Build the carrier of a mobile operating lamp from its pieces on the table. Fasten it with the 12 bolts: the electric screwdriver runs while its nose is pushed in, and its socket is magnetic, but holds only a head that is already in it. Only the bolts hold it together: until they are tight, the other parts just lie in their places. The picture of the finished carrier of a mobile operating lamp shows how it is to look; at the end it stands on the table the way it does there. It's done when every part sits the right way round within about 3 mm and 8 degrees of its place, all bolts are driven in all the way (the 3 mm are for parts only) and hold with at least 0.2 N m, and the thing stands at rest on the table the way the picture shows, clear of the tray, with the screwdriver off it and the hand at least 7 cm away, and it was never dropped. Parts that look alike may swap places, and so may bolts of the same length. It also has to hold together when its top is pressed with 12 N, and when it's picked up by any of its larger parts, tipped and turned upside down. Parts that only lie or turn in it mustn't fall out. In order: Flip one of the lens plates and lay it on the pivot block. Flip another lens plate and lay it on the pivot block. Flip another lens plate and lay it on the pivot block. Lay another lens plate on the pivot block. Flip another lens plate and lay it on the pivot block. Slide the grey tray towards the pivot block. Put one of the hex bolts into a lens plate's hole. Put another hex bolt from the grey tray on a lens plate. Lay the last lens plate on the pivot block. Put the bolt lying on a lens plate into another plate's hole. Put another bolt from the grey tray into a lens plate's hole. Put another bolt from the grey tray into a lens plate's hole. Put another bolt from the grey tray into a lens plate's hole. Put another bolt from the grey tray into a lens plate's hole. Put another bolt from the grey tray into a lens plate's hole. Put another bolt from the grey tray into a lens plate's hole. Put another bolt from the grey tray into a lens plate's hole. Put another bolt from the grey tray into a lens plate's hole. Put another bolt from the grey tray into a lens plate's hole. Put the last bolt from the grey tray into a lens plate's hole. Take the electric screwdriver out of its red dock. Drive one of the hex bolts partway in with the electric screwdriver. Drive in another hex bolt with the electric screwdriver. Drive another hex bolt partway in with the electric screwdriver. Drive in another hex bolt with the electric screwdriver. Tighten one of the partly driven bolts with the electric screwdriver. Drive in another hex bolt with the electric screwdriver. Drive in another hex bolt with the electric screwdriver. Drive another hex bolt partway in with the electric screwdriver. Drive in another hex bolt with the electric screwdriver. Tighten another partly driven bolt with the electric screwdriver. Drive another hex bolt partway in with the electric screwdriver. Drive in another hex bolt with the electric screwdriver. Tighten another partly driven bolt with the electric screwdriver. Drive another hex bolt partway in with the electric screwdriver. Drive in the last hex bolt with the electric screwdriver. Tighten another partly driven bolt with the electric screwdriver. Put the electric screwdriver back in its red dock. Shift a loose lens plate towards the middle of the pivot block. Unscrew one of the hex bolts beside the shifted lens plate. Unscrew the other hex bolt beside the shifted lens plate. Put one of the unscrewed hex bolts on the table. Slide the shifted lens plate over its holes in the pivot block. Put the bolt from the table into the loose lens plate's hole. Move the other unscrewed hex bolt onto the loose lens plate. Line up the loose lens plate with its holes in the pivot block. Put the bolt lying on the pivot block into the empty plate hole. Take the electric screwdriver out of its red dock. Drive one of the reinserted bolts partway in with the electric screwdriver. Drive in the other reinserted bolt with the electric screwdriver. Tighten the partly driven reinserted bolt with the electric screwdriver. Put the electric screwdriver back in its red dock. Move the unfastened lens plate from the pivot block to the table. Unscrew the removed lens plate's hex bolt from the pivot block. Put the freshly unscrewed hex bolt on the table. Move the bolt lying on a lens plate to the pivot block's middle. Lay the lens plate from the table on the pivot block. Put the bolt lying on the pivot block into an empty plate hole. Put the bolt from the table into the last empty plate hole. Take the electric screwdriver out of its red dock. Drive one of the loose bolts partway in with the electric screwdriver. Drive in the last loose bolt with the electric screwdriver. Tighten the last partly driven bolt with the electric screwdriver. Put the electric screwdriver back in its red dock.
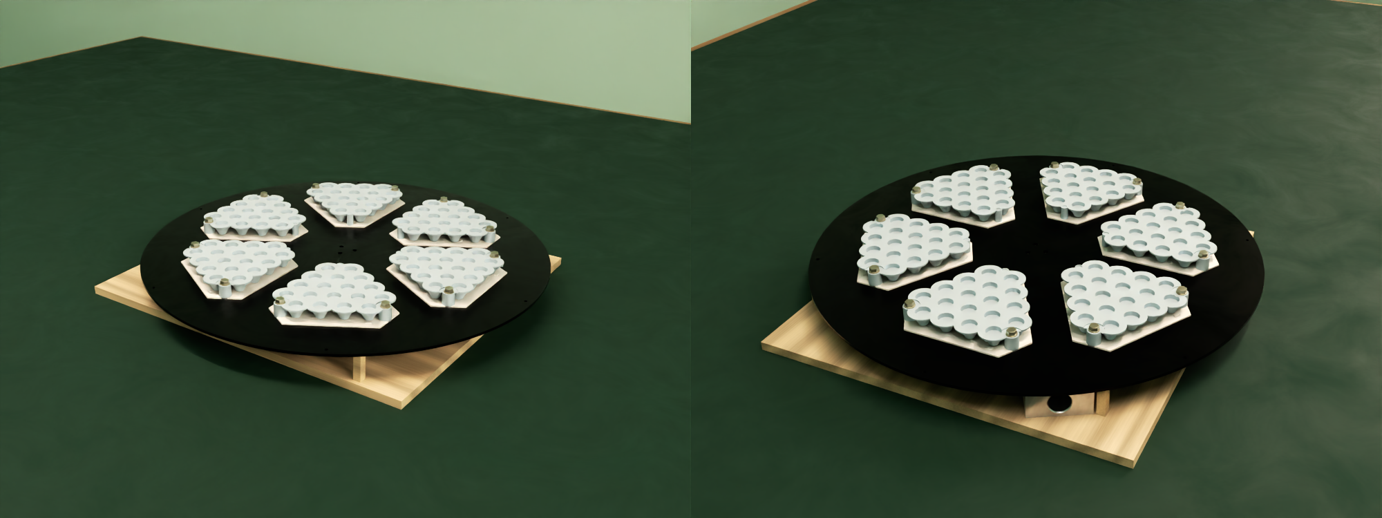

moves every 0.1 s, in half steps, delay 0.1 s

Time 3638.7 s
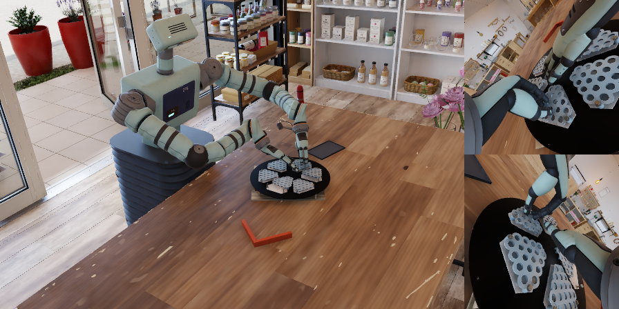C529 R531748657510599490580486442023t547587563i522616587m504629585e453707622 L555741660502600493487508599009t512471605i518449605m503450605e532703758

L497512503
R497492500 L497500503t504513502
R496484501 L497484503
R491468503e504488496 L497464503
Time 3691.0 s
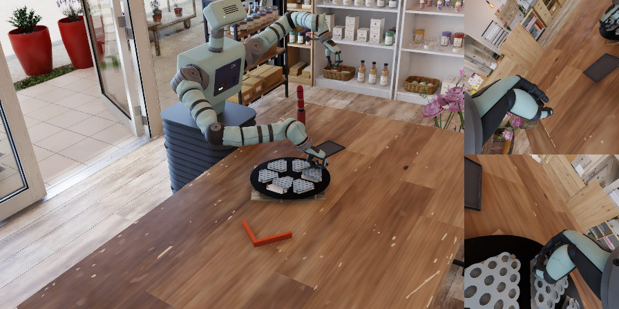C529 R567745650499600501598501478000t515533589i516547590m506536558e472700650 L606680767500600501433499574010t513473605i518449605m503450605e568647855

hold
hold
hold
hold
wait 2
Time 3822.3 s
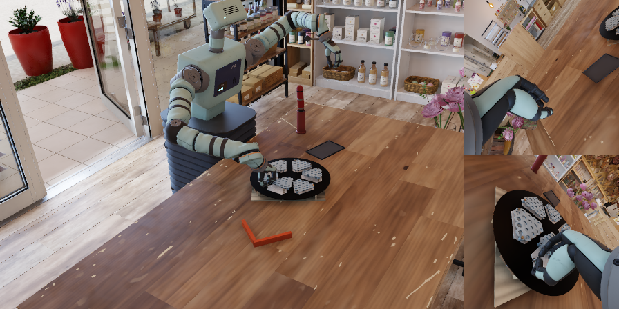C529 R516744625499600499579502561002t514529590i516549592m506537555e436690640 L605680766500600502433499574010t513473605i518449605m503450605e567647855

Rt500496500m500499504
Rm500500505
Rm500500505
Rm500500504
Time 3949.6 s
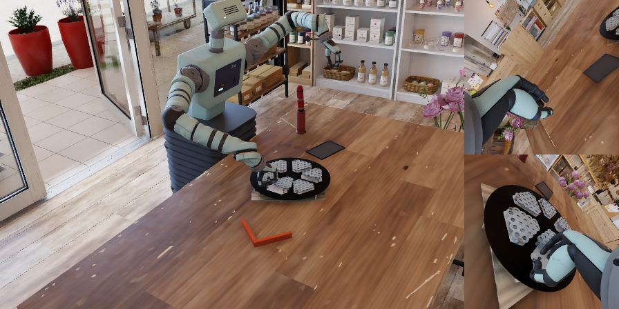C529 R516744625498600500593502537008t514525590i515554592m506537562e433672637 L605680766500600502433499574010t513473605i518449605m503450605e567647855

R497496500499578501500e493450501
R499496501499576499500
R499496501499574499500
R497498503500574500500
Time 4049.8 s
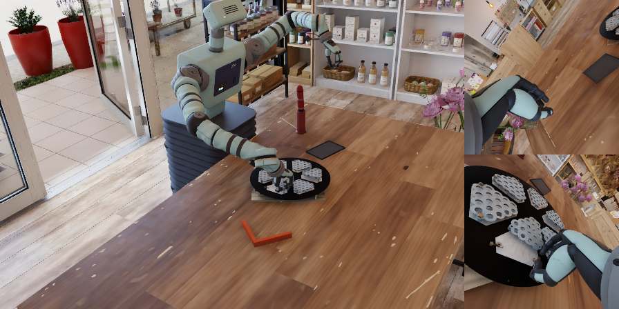C529 R530744615498600499582502557007t515525590i515554592m505537559e457684640 L606680766500600502433499574010t513473605i518449605m503450605e567647855

hold
hold
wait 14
R497498500500512500500
R497498500500528500500e480488494
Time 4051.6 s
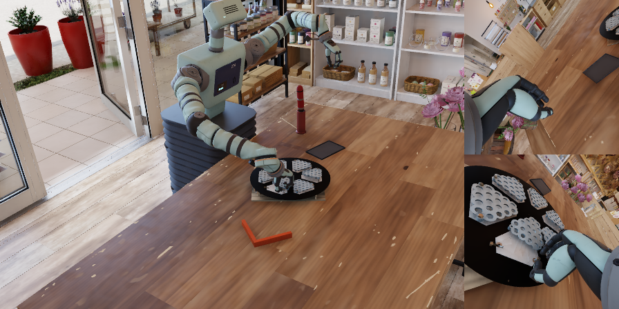C529 R530745615498600499583502556008t515525590i515554592m505537562e456684640 L606680766500600502433499574010t513473605i518449605m503450605e567647855

R497496500500548500500
R497494500500566500500
R499496501499574499500
R499496501499576499500
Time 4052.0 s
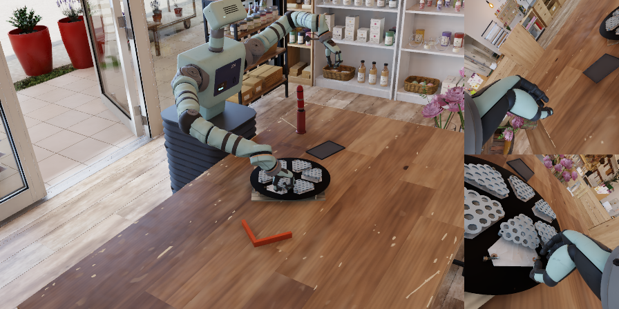C529 R530745615497600500598503517008t515525590i515554592m505537562e447677637 L605680766500600502433499574010t513473605i518449605m503450605e567647855

R497496503500576500500
R497498503500576500500e510450499
R497498503500576500500
R499496501500576500500
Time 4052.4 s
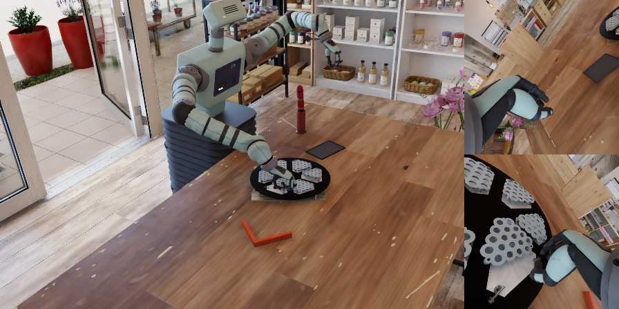C529 R530745616497600502592503460008t515525590i515554592m505537562e447667637 L606680766500600502433499574010t513473605i518449605m503450605e567647855

R499494499499578499500
R499494499499578499500
R497496500497578500500
R497498503499578501500
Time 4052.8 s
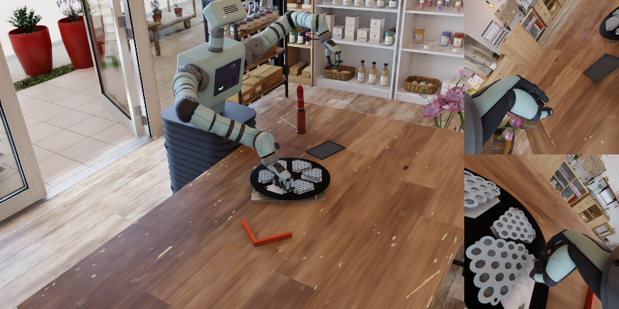C529 R531744616500600503554503416008t515525590i515554592m505537562e452668637 L605680766500600502433499574010t513473605i518449605m503450605e567647855

R497496503499566501500
R499496501499550501500e544500508
R499496501499530501500
hold
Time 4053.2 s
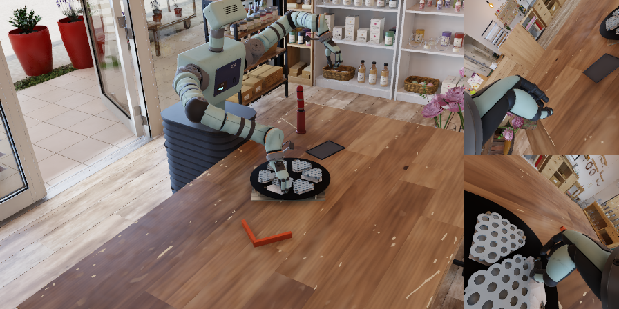C529 R532744616501600502513502401008t515525590i515554592m505537562e459668639 L606680766500600502433499574010t513473605i518449605m503450605e567647855

hold
hold
hold
hold
R497498500500502500500
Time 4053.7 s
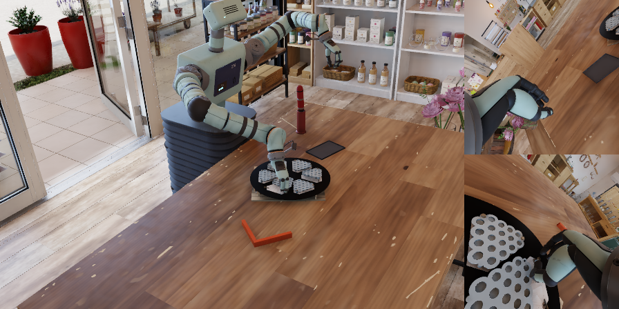C529 R532744616500600502511502401008t515525590i515554592m505537562e460668639 L606680766500600502433499574010t513473605i518449605m503450605e567647855

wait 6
Rt500501501i500499500
Rt500505500i500495500
R499496501
Ri501495500
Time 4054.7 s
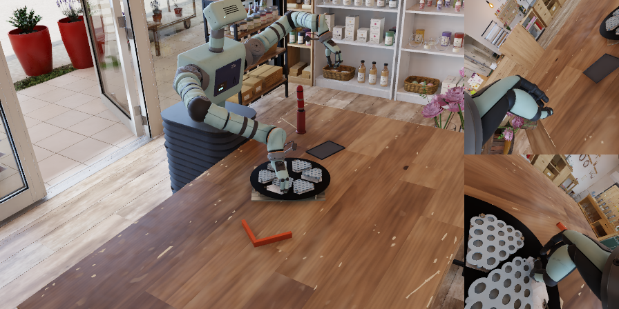C529 R532744616500600502510502401004t515527590i515552592m505537562e460668639 L606680766500600502433499574010t513473605i518449605m503450605e567647855

Ri501495500
Ri501495500
Rt500502501i500495500
Rt500503500i500495499
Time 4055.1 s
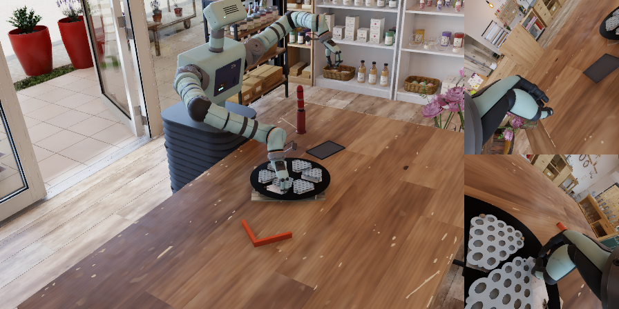C529 R532744616500600502510502401000t515530590i516546592m505537562e460668639 L606680766500600502433499574010t513473605i518449605m503450605e567647855

Rt500504500i500500499
Rt500504500
Rt500501499i500497499
Rt501502498i501494498m500500498
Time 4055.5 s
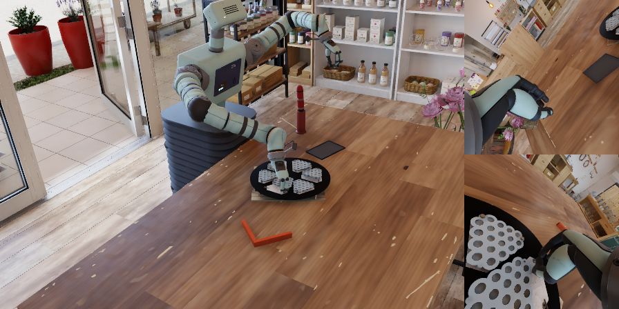C529 R532744616500600502510502401000t514533591i516546592m505537562e460668639 L606680766500600502433499574010t513473605i518449605m503450605e567647855

Rm500500497
Rt501503498i501494497
Rm500500497
hold
Rm500500497
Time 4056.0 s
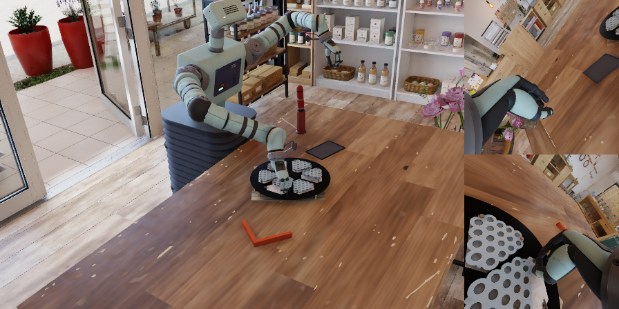C529 R532744615500600502510502401000t515531591i516545592m505537559e460668639 L606680766500600502433499574010t513473605i518449605m503450605e567647855

hold
Rm500500497
R500498503500492500500
R500498503500480500500
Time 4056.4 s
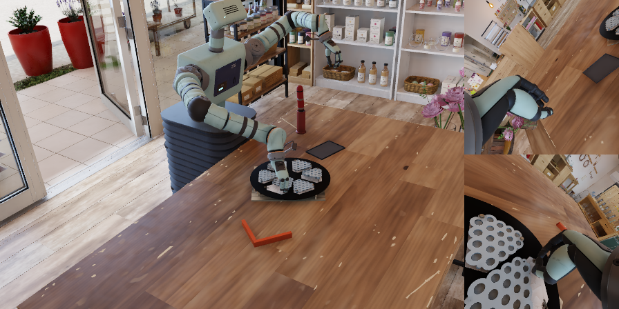C529 R532744615500600502511502401000t515531591i516545592m505537555e459668639 L606680766500600502433499574010t513473605i518449605m503450605e567647855

R500500503500466500500m500501499
R500500503500452500500
R499498501501448499500t500504498i501495498
R499498501501446499500
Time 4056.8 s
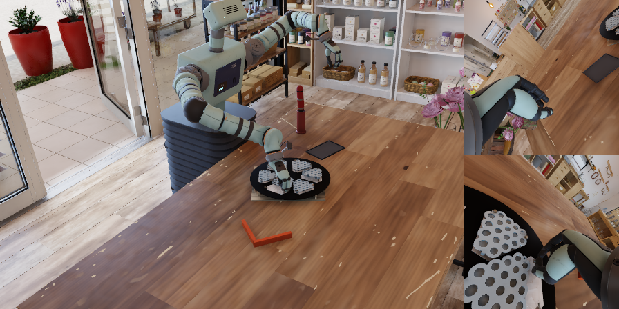C529 R532744616499600502539502408000t515531591i516545592m505538554e453668637 L606680766500600502433499574010t513473605i518449605m503450605e567647855

R499498501500446500500
R499498499500446500500
R497500500501446499500
R497500503501444499500e492494500
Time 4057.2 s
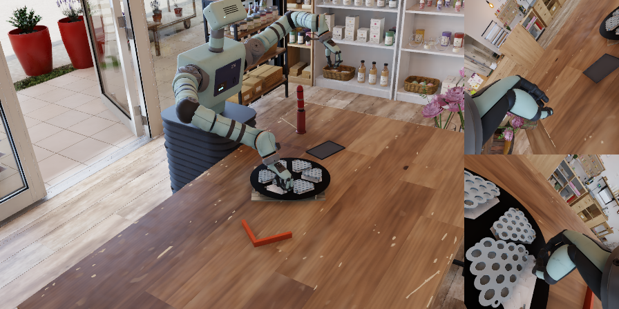C529 R531744616498600502573503431000t514531591i516545592m505538554e448668637 L606680766500600502433499574010t513473605i518449605m503450605e567647855

R496500501500446500500t501505497
R496500501500446500500
R496500501500446500500
R497500500499446499500
